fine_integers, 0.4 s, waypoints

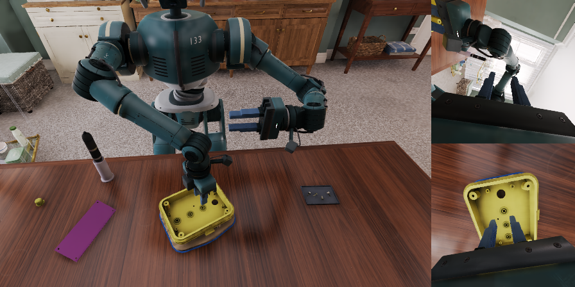R 487 49 857, 1 0 -100, 88 48 0, 29. L 430 148 1098, -1 -100 -1, 11 -1 99, 35. Base. Camera 897 65 1462, -73 6 -68, 8 100 0
48673,4895,85696,15999,26968,-3,2870,42974,14762,109815,15803,790,-881,3458,0,0,0

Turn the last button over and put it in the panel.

46188,-10943,86234,17891,25823,5,5769,42974,14724,109833,15791,781,-864,3458,0,-1,0
